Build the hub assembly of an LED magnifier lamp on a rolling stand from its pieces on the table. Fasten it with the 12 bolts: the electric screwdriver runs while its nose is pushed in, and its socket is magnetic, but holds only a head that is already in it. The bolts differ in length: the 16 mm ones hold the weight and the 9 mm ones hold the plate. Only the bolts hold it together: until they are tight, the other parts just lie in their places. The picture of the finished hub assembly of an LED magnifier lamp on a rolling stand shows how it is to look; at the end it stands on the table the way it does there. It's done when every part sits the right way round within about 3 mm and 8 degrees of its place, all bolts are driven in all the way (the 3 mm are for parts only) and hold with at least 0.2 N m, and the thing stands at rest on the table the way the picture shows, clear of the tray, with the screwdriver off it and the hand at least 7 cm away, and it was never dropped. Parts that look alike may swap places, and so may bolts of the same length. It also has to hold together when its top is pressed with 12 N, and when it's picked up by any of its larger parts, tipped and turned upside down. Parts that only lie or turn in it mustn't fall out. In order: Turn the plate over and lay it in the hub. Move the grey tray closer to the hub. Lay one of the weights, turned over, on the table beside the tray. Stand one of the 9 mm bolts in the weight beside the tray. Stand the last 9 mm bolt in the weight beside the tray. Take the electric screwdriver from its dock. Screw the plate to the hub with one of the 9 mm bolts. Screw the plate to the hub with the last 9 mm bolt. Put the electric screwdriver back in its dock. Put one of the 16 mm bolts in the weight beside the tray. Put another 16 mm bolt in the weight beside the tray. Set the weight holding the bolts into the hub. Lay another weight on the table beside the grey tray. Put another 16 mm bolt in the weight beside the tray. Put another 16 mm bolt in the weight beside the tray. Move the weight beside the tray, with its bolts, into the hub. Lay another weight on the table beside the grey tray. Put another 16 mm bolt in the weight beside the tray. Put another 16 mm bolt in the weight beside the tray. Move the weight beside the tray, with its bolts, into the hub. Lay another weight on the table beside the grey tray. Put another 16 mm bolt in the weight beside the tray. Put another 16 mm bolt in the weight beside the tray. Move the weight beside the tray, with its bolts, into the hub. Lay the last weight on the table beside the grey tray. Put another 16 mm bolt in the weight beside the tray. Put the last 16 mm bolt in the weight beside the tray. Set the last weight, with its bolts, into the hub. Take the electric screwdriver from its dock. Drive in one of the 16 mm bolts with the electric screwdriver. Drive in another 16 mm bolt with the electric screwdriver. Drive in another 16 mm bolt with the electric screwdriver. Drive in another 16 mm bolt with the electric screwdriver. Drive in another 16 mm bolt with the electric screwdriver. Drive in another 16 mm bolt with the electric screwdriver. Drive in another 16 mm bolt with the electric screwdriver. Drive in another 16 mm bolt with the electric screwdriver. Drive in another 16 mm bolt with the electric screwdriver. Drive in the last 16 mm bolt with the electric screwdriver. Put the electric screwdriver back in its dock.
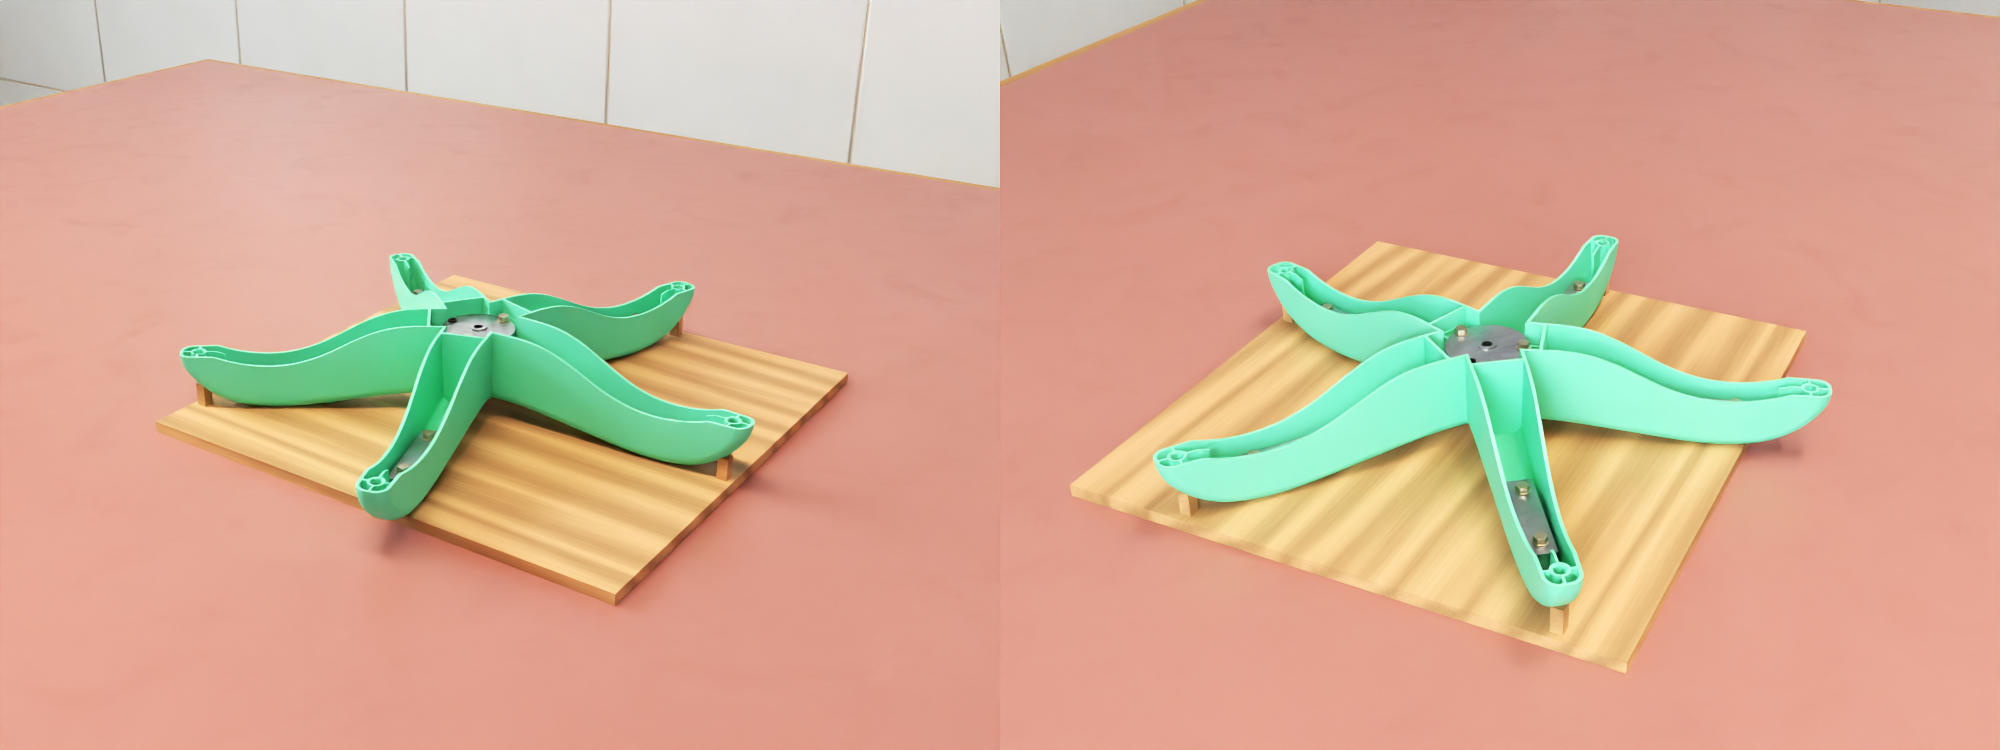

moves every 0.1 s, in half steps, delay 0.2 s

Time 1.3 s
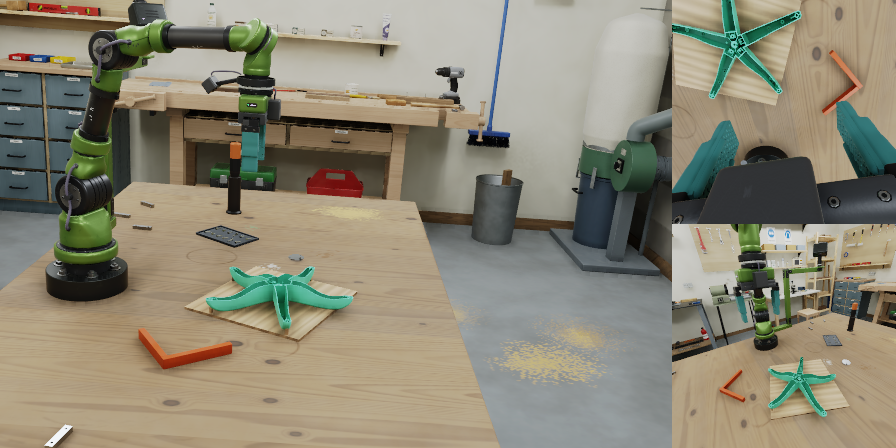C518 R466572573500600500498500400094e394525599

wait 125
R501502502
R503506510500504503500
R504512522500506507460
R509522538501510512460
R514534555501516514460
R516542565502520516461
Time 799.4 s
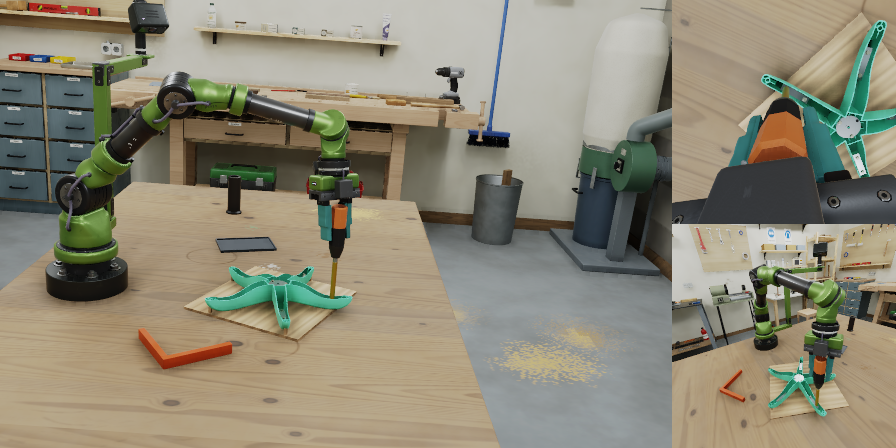C518 R508613595509599486416500446036e426544593

hold
hold
hold
hold
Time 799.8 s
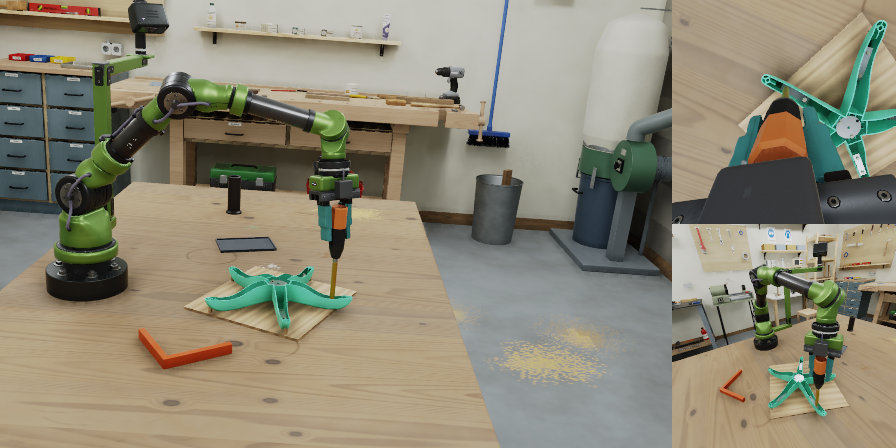C518 R508613595509599486416500446036e426544593

hold
hold
hold
hold
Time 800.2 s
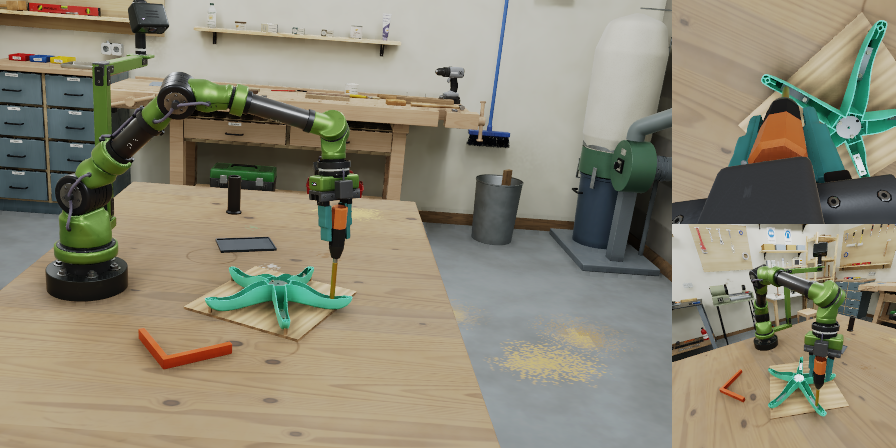C518 R508613595509599486416500446036e426544593

R500510500
hold
hold
hold
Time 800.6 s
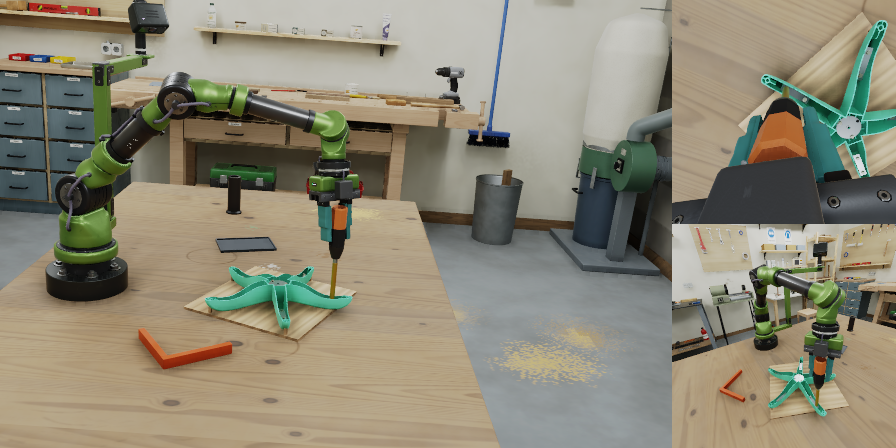C518 R508614595509599486416500446036e426544593

hold
hold
hold
hold
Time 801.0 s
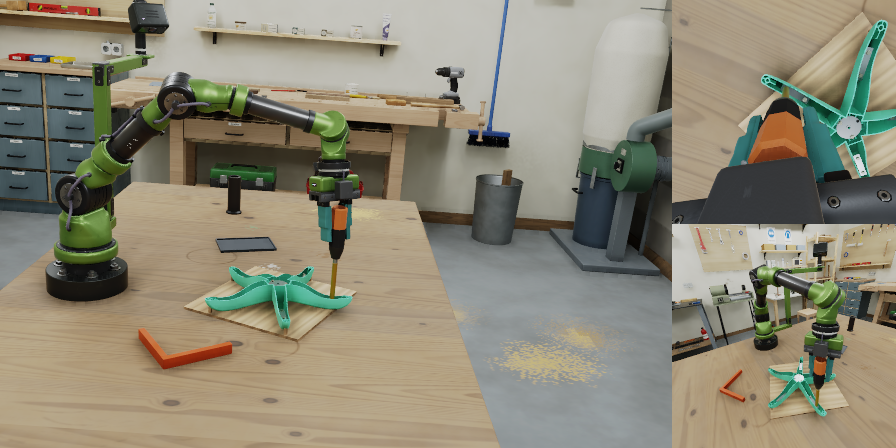C518 R508614595509599486416500446036e426544593

hold
hold
R500510500
hold
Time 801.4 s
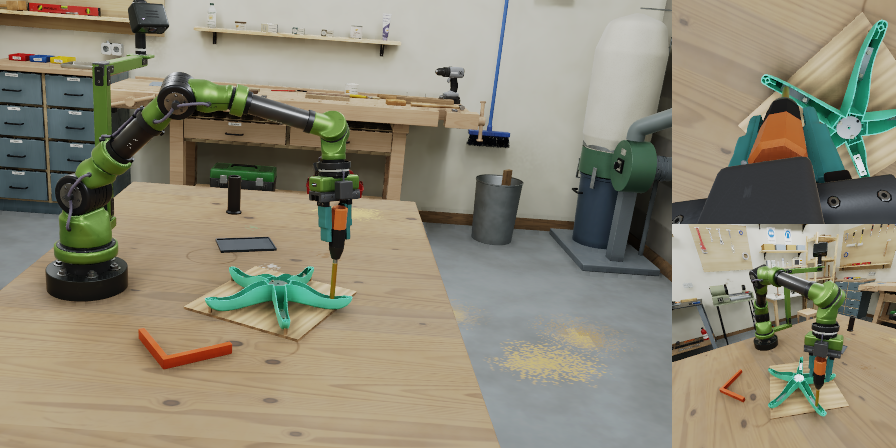C518 R508614595509599486416500446036e426544593

hold
hold
hold
hold
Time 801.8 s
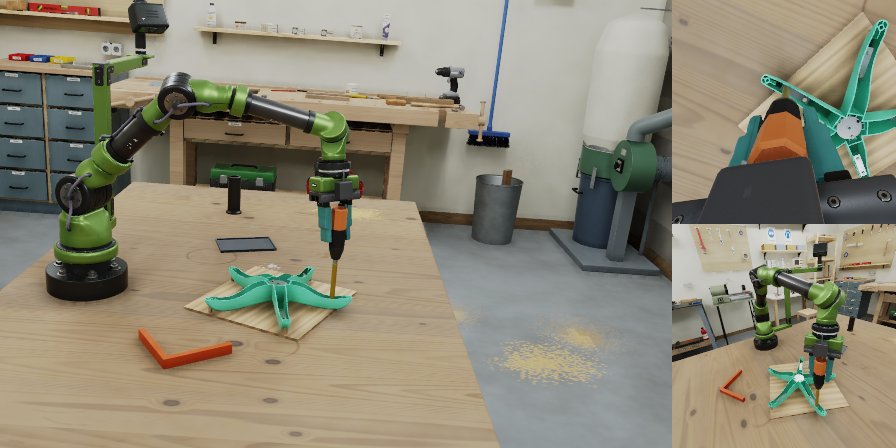C518 R508614595509599486416500446036e426544593

hold
hold
hold
hold
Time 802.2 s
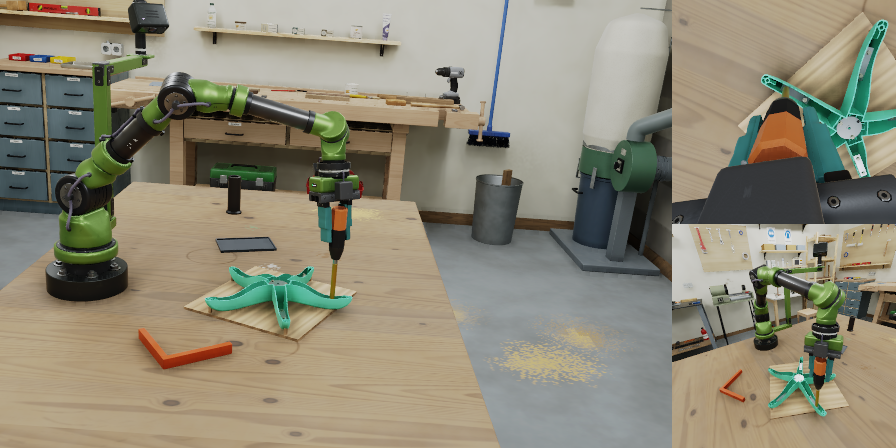C518 R508614595509599486416500446036e426544593

hold
R499508498
hold
R500510500
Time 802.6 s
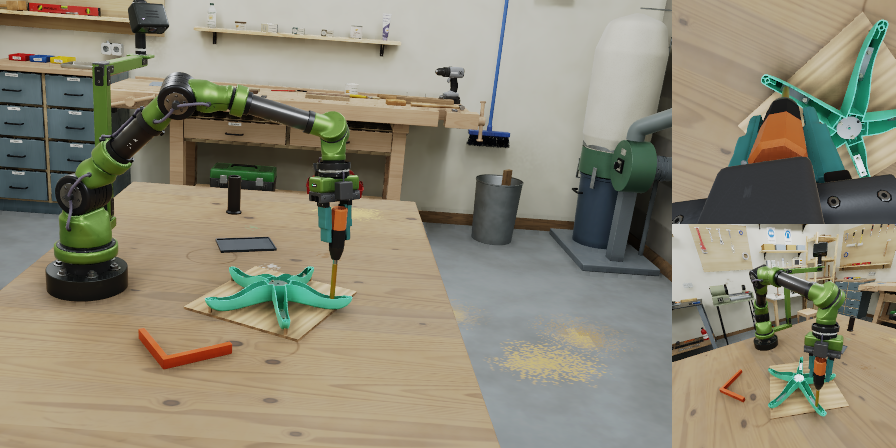C518 R508614595509599486416500446036e426544593

hold
hold
hold
hold
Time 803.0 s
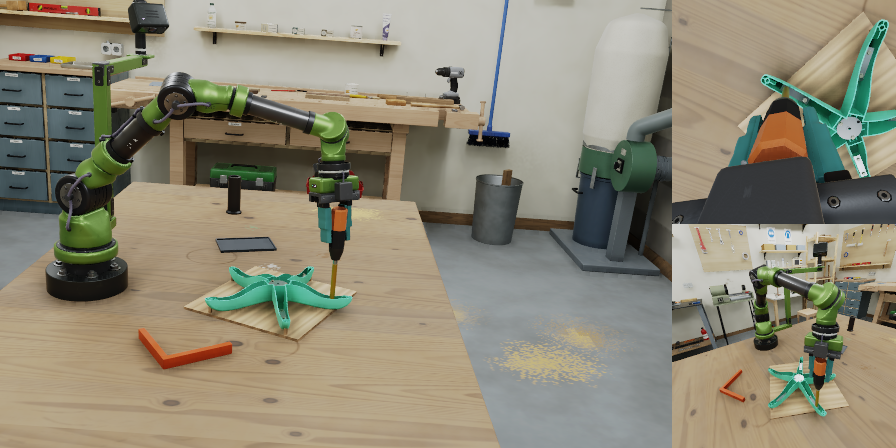C518 R508614595509599486416500446036e426544593

hold
hold
hold
hold
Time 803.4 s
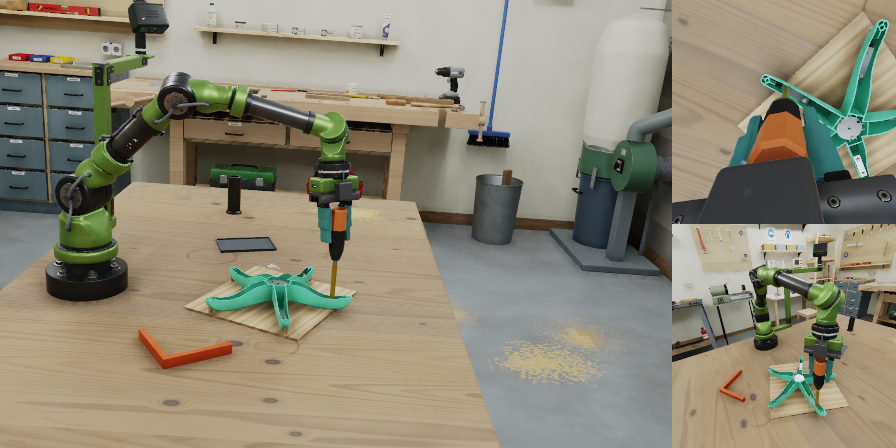C518 R508614595509599486416500446036e426544593

hold
hold
hold
R500502500
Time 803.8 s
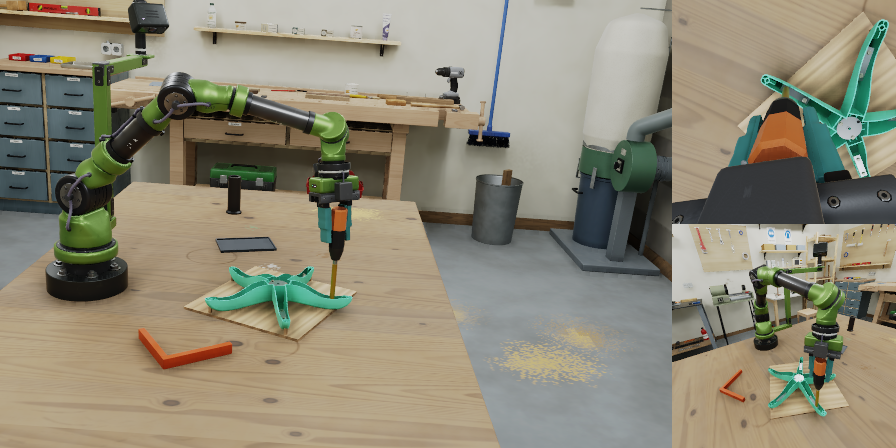C518 R508614595509599486416500446036e426544593

R500498500
R500498500500496500500
R500500500500492500500
R500496500500492500500
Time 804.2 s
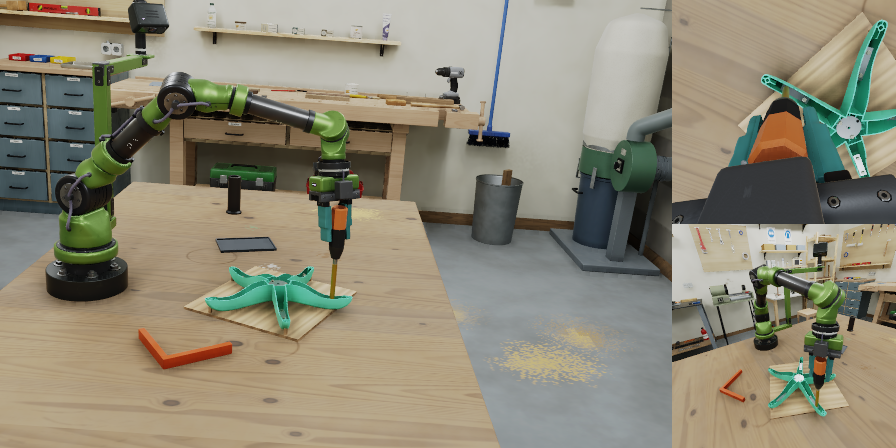C518 R508614595509599486416500445036e426544593

R500492500
R500486500
R501480502
hold
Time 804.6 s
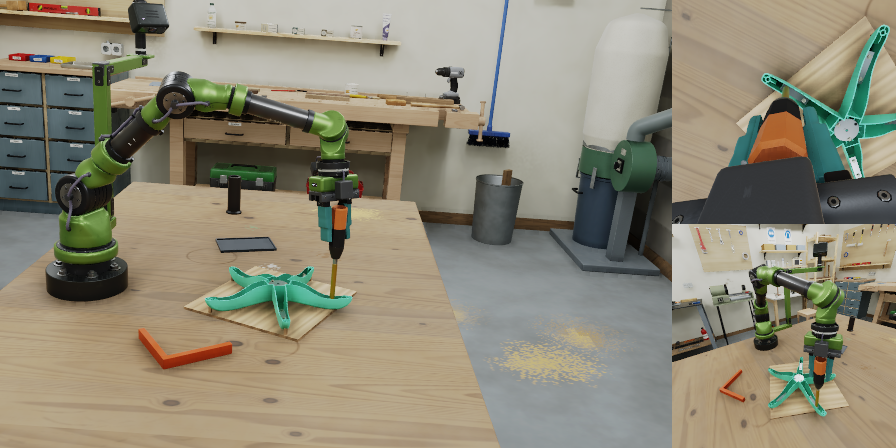C518 R508613595510599486418500442036e426544593

R500496500
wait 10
R500496500
R498494501
R496490501
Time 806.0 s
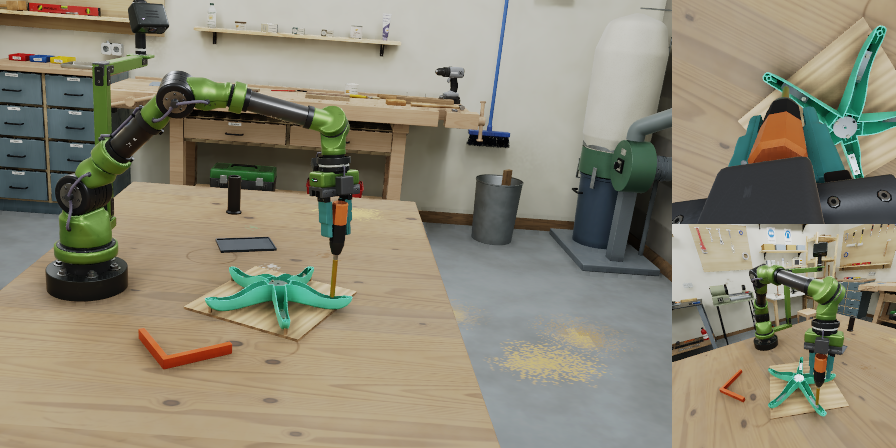C518 R508611595510599486418500442036e426544593

R487486500
R479484498
R473486500
R473490500
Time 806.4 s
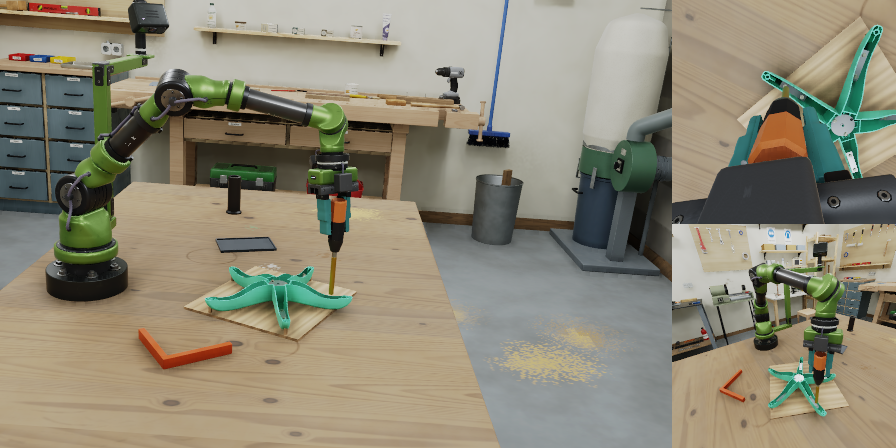C518 R506609595510599486418500442036e424542593

R477494500
R483496500
R491498502
hold
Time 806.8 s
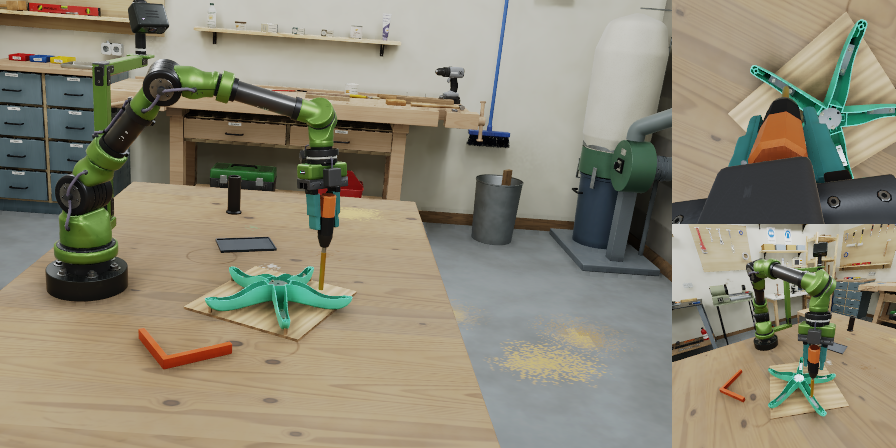C518 R501607595510599486418500442036e419538593

hold
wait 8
R500500500
R498506501
R495510504
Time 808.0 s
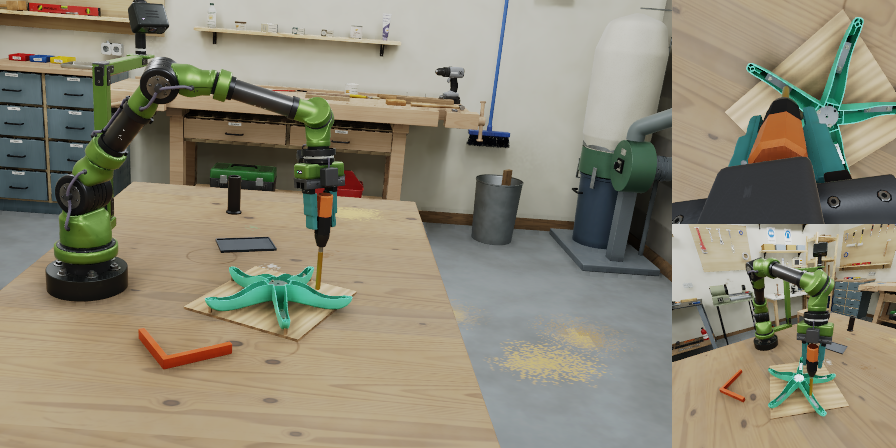C518 R500607595510599486418500442036e418538593

R495510504
R497508502
R498506501
R498504501
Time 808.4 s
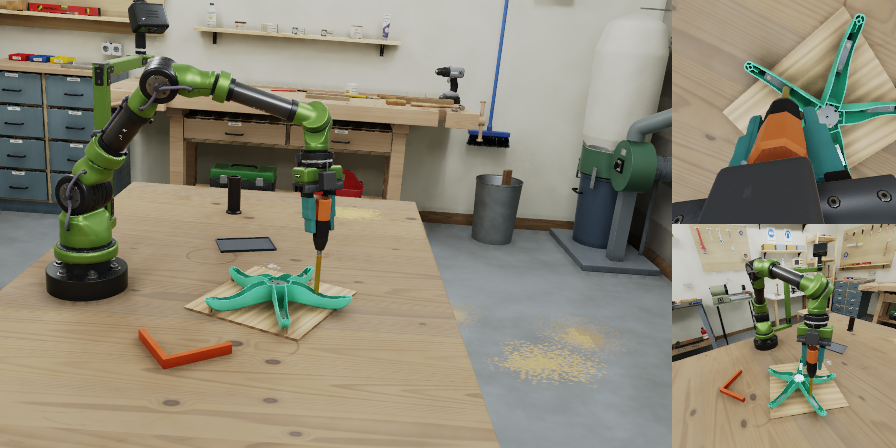C518 R499610596510599486418500442036e418537593

R498504501
R500504500
R500504500
R500506500
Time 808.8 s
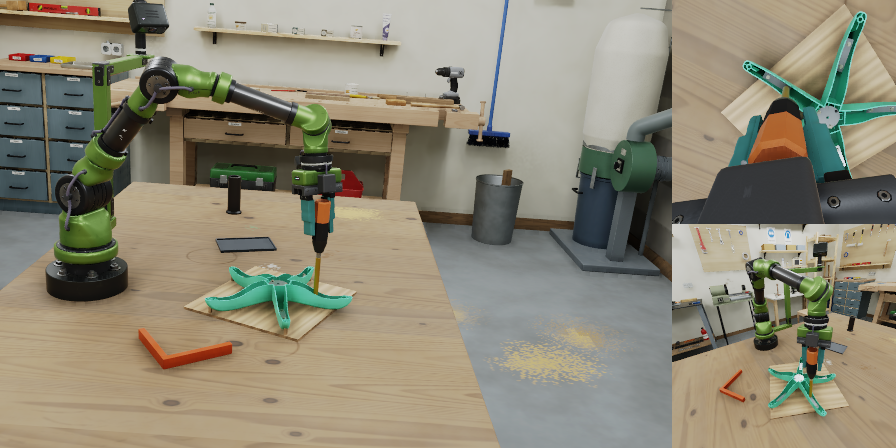C518 R499611596510599486418500442036e418537593

R500508500
R500510500
R500510500
R500510500
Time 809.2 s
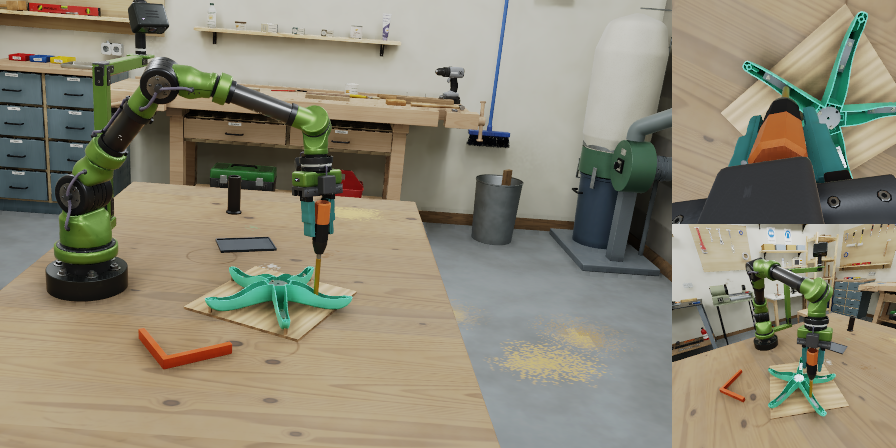C518 R499612596510599486418500442036e418538593

R498510501
R498510501
R500508500500498500500
R500510500
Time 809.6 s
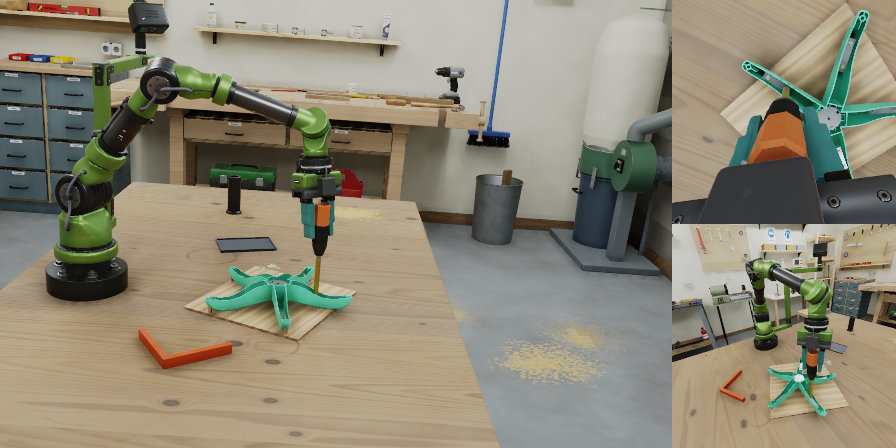C518 R499613596510599486418500442036e418538593

R500510500500500500500
hold
hold
hold
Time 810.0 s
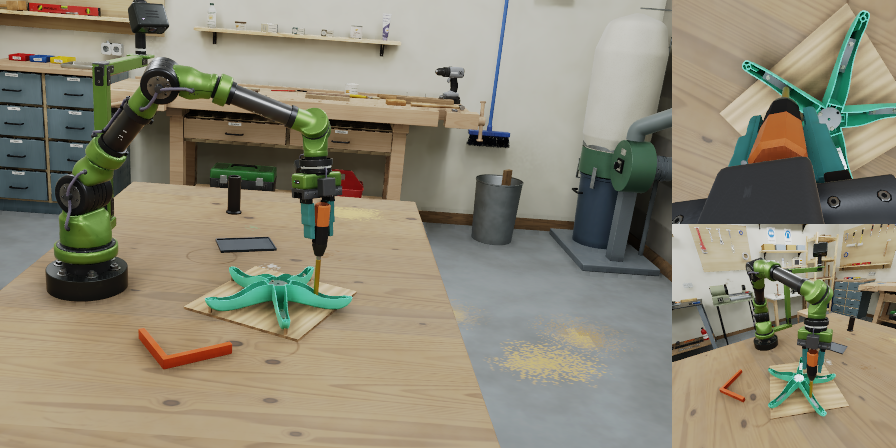C518 R499613596510598486419500442036e418538593

hold
hold
R499510498
hold
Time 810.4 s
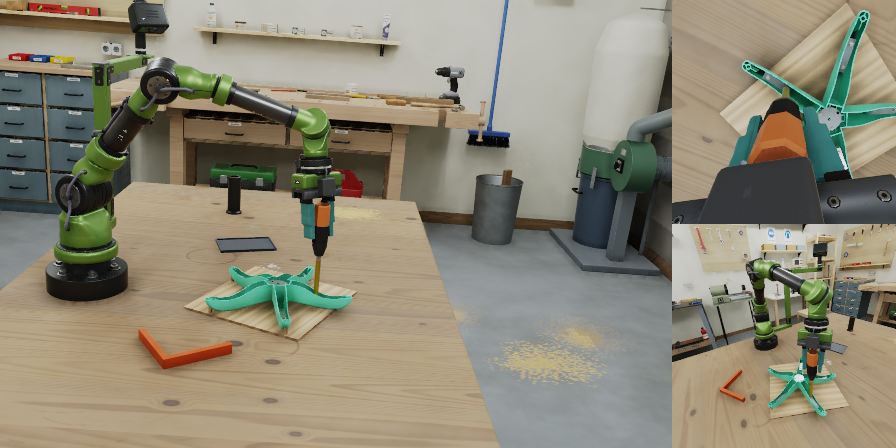C518 R499613596510599486419500442036e418538593

hold
R500508500
hold
hold
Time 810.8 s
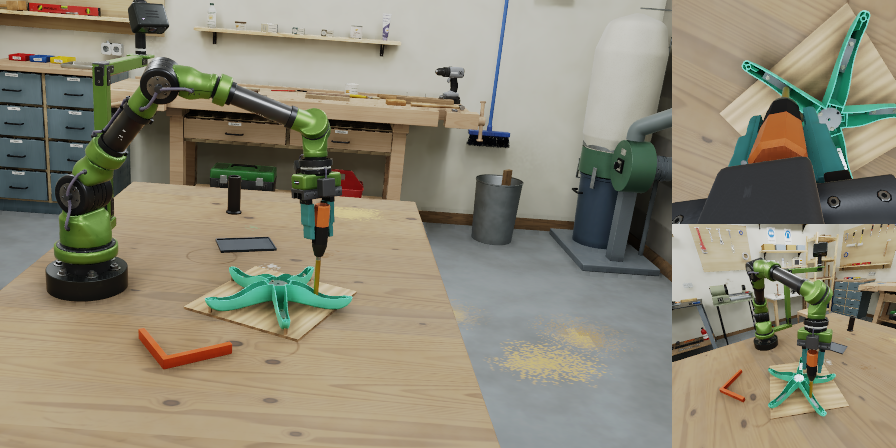C518 R499613596510599486419500442036e418538593

hold
R500510500
hold
hold
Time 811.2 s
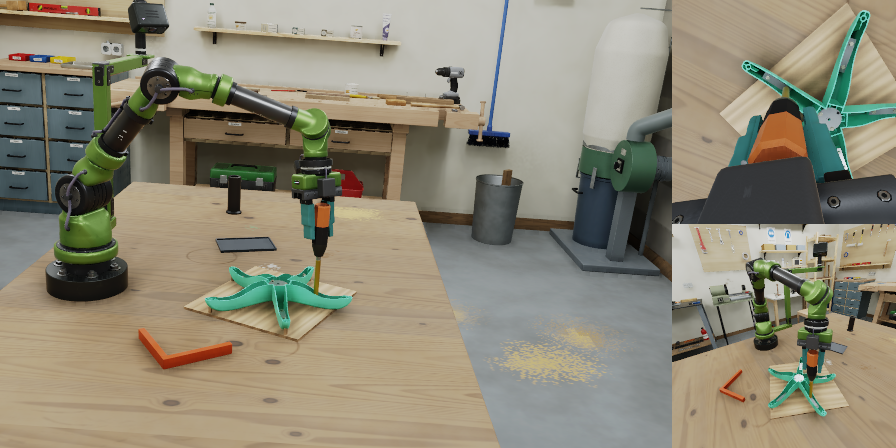C518 R499613596510599486419500442036e418538593

hold
hold
hold
hold
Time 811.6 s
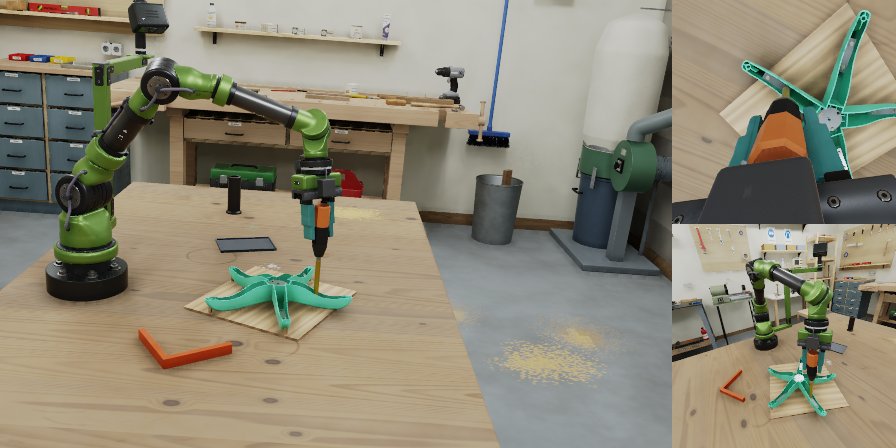C518 R499613596510598486419500442036e418538593

hold
hold
hold
R498510501
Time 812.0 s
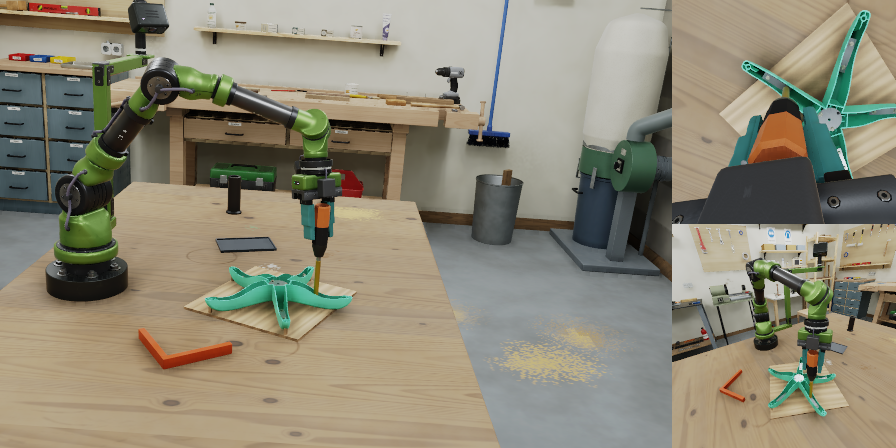C518 R499614596510598486419500442036e418538593

hold
R500508500
hold
hold
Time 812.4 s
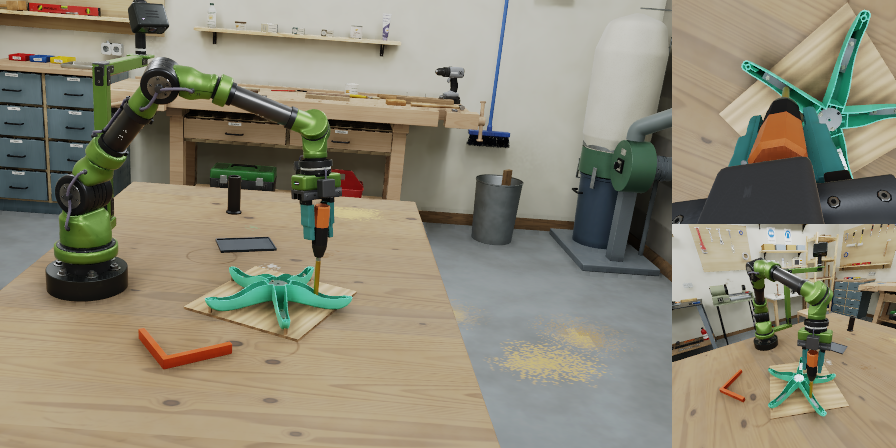C518 R499614596510598486419500442036e418538593

hold
hold
hold
R500510500
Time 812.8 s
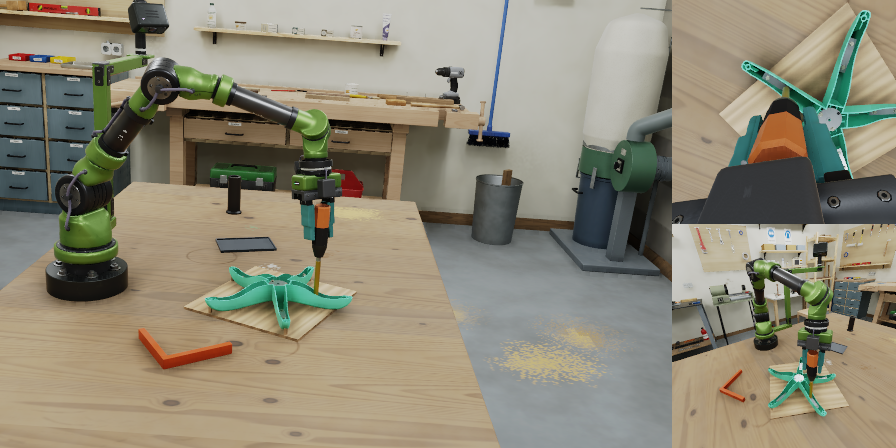C518 R499614596510598486419500442036e419538593

hold
hold
hold
hold
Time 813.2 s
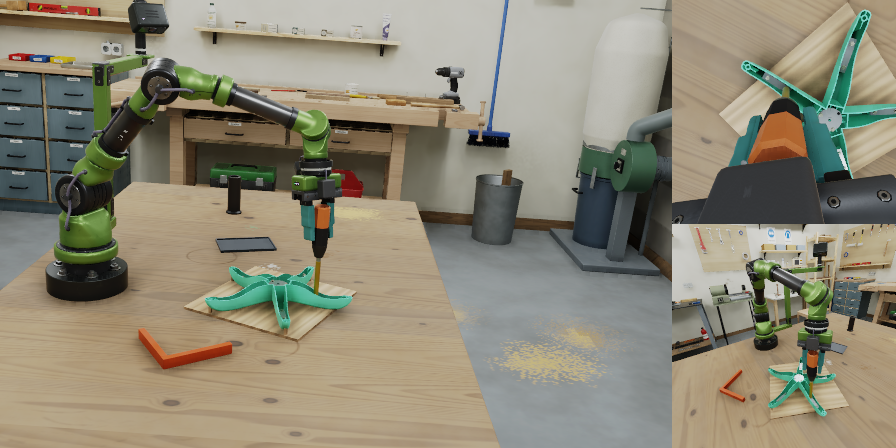C518 R499614596510598486419500442036e419538593

hold
hold
R499510498
hold
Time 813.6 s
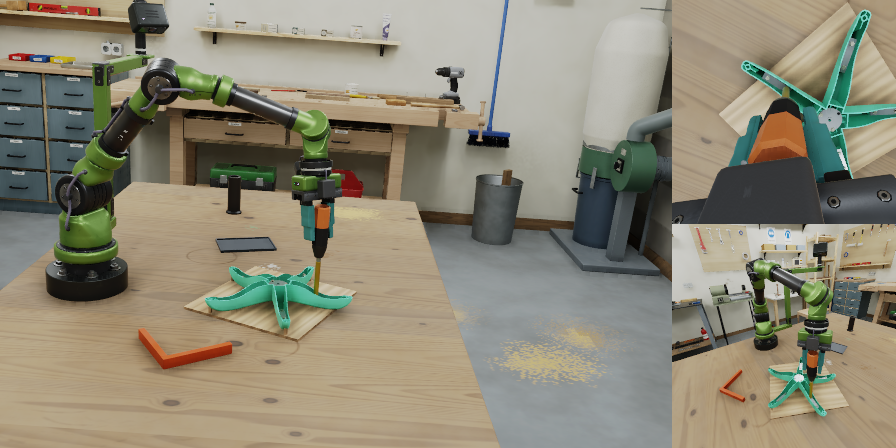C518 R499614596510598486419500442036e419538593

hold
R500508500
hold
hold
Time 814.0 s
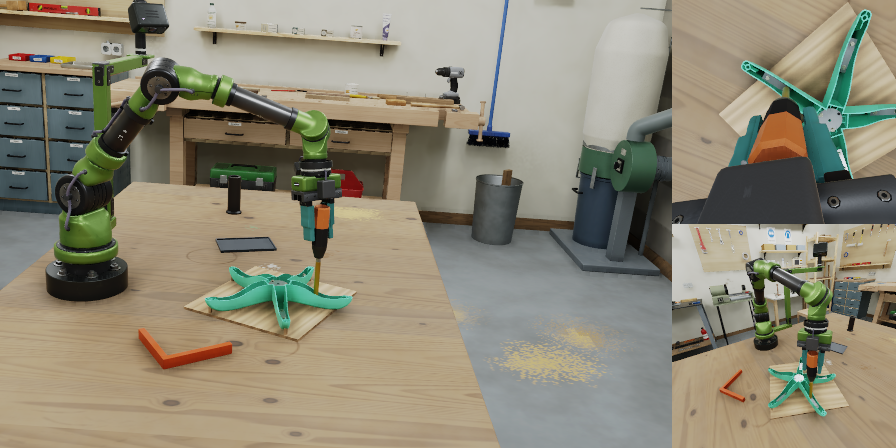C518 R499614596510599486419500442036e418538593

hold
R500510500
hold
hold
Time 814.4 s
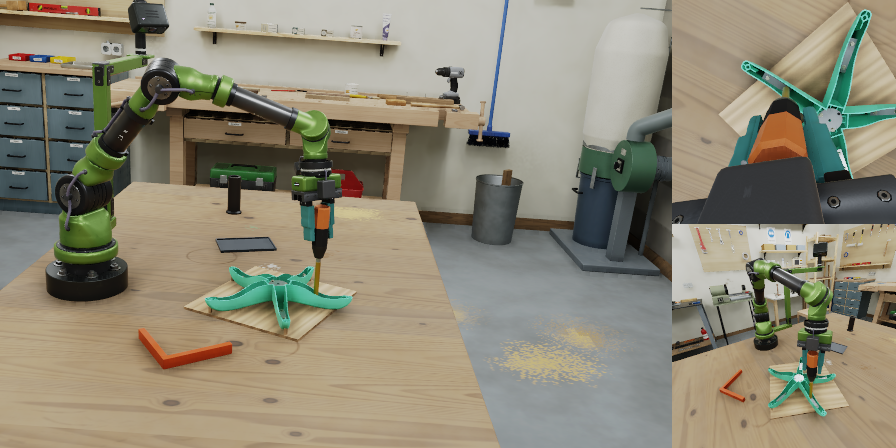C518 R499614596510598486419500442036e419538593

hold
hold
hold
hold
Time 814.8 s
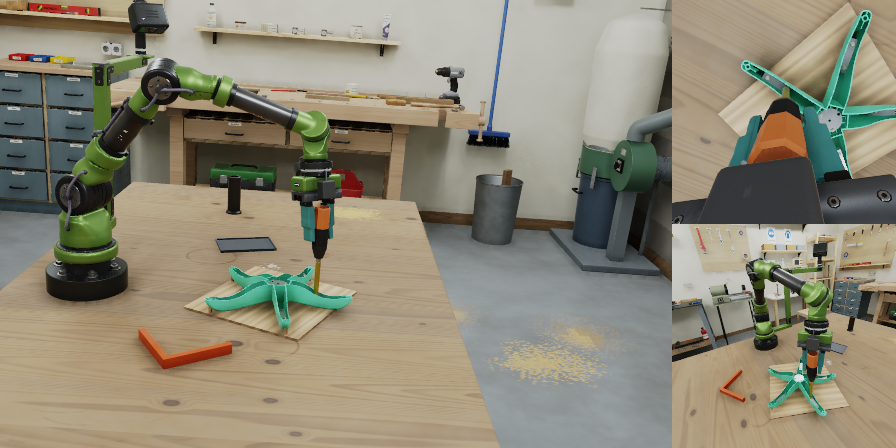C518 R499614596510598486419500441036e419538593

hold
hold
R500504500
R500498500
R500498497500496500500e500502490
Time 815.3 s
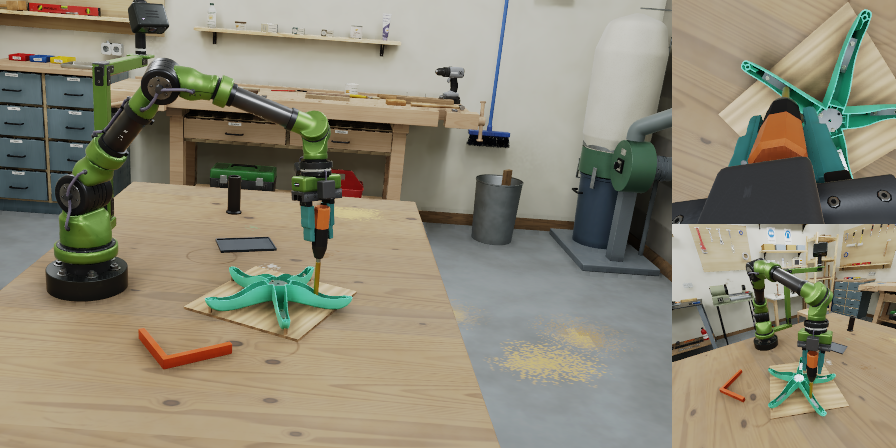C518 R499614596510598486419500442036e419538593

R500500497500492500500
R499498498500492500500
R500494500
R500488500
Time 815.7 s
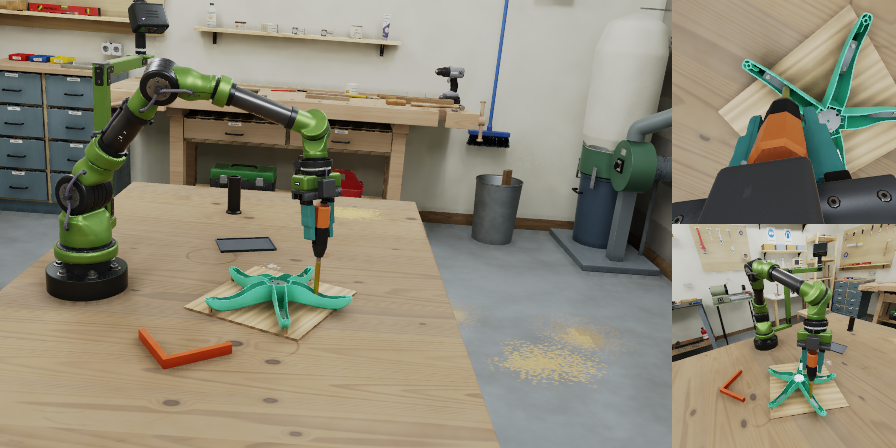C518 R499614596510599487421500439036e418538592

R500482500
R500486500
hold
hold
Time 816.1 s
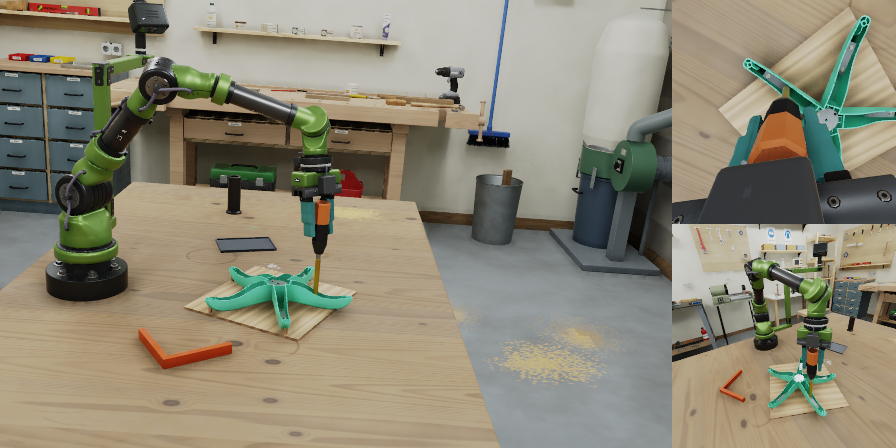C518 R499612596511599487422500438036e418538592

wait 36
R500496500
R500492500
R500484500
R500472500
R500464503500498500500
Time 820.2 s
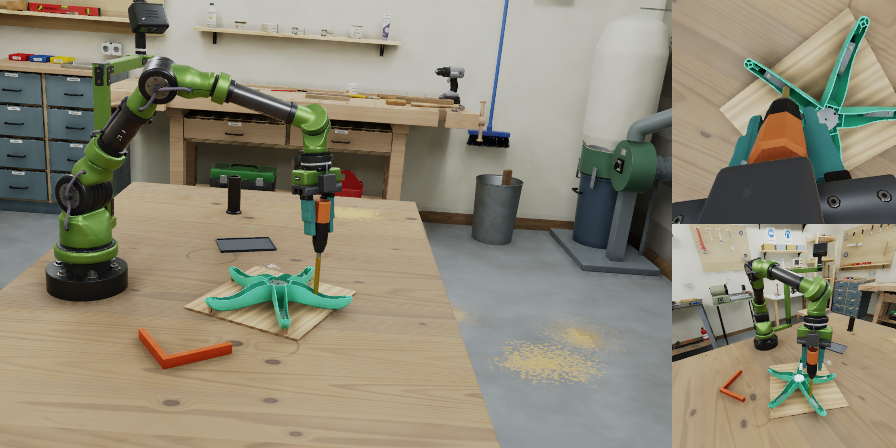C518 R499611596511599487422500438036e418537592

R497460512
R495462526
R491472542
R488484557
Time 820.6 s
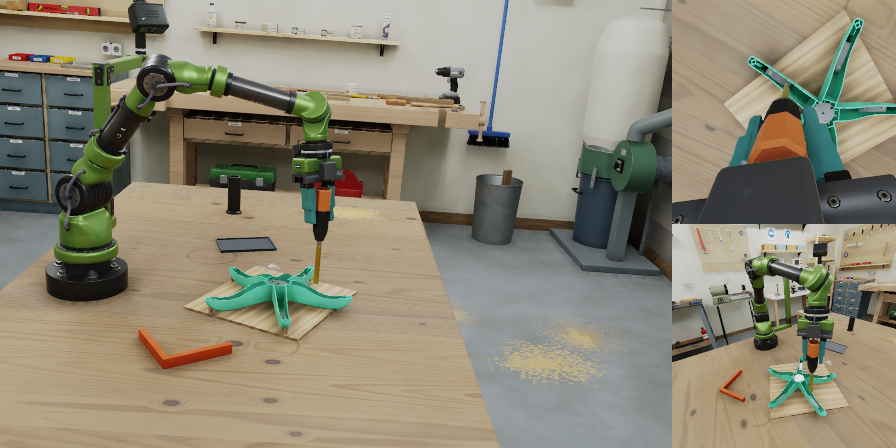C518 R499604597511599487422500437036e416536594

R481498572
R480506577
R481516572
R484522562
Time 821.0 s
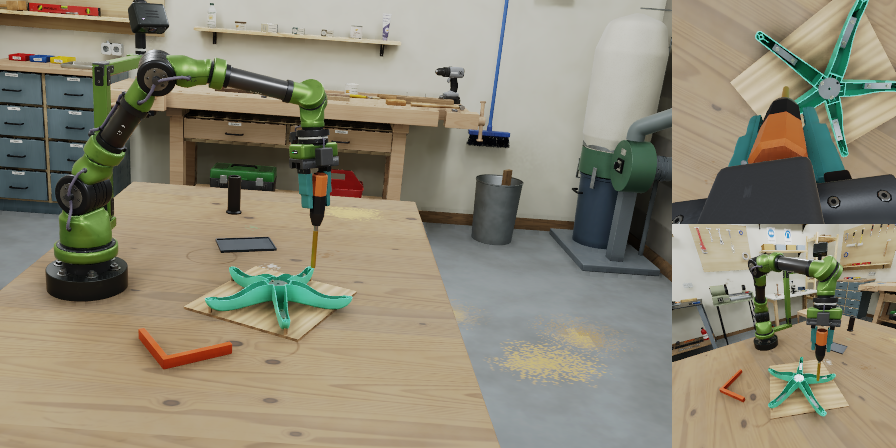C518 R496600609511599487422500437036e415534598

R489524546
R493522528
R497516512
R499508506
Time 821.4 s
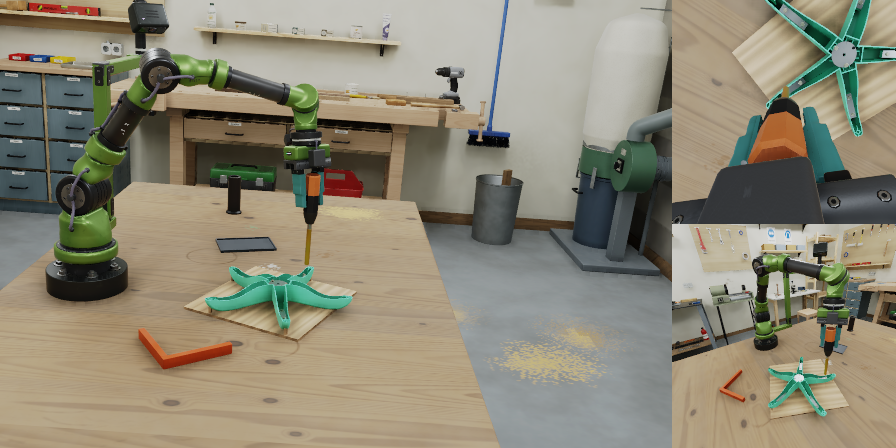C518 R492605623511598486422500437036e415534603

hold
R500500500
hold
hold
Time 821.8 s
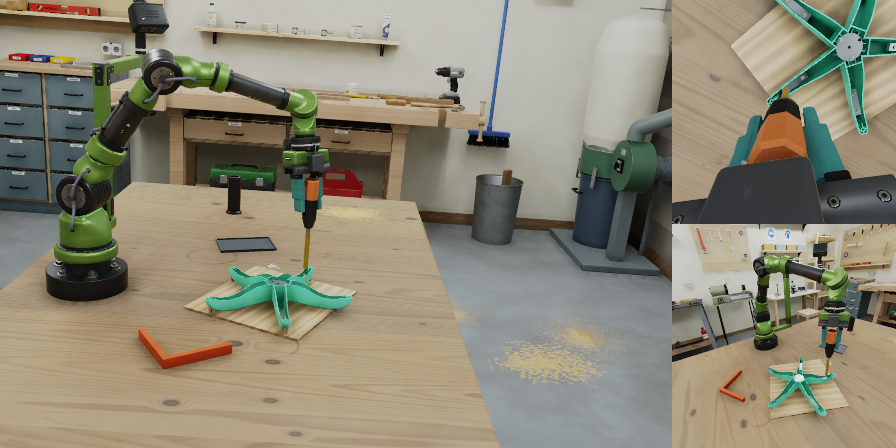C518 R492607625511599487422500437036e416535603

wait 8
R497498492
R494498485
R488496477
R486498471e482490483
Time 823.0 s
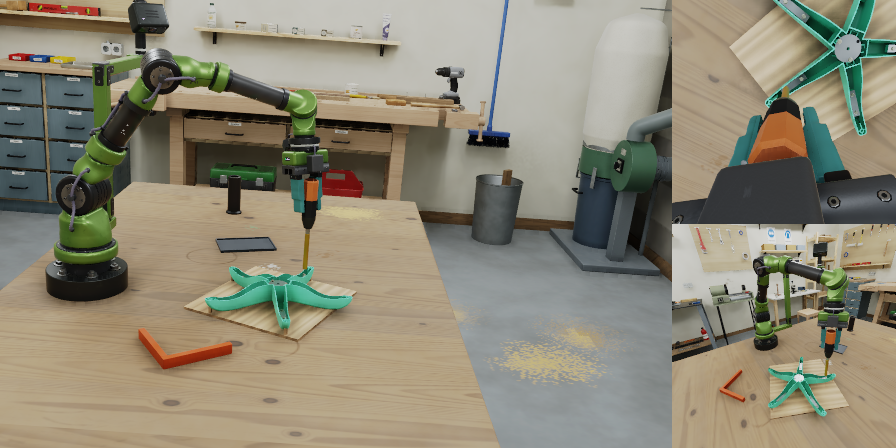C518 R491608624511599487422500437036e415534603

R487498472
R489500476
R493500488
hold
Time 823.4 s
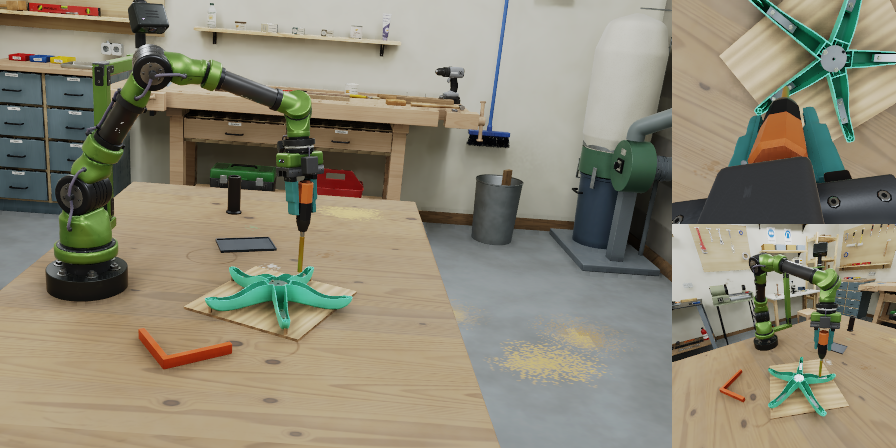C518 R489607618511599487422500437036e412532600

R499498498
hold
R500498500
hold
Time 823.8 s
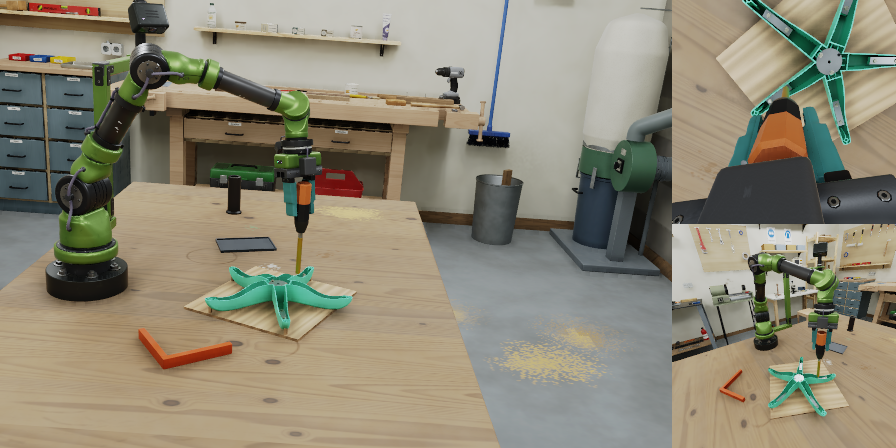C518 R488608616511599487422500437036e411532600

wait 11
R498500501
R500504503
R498508504
R498510504
R498508504
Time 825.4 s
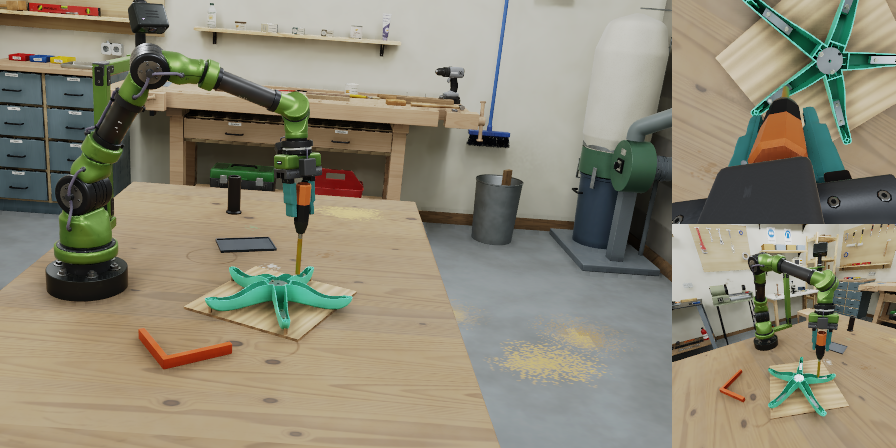C518 R488608617511599487422500437036e411532600

R498506504
R500504503
R500504500
hold
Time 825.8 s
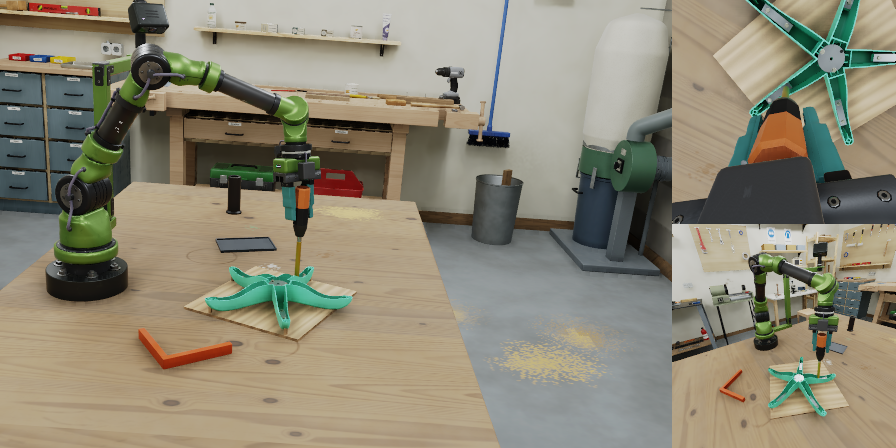C518 R487611618511599487422500437036e411532600

R500502500
R500506500
R500508500
R500508500
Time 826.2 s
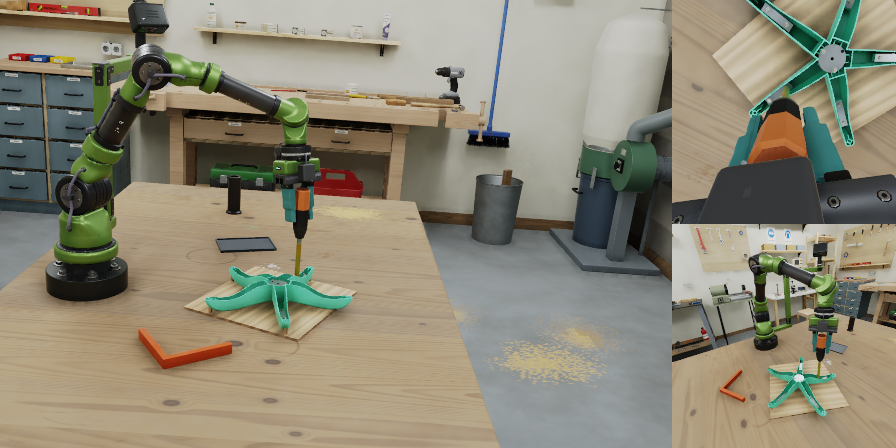C518 R488612618511599487422500437036e412532600

R500508500
hold
R499508498
hold
